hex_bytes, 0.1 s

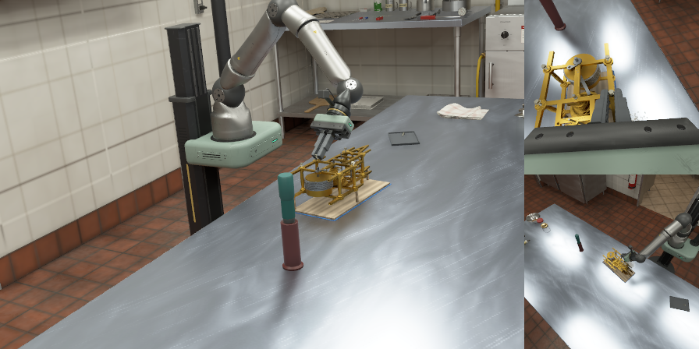R 107 556 1782, -50 64 -58, -75 2 66, 8. Base. Camera 1443, -3 32 95, 100 9 0

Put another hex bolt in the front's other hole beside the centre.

800800800800800800DC6800800800
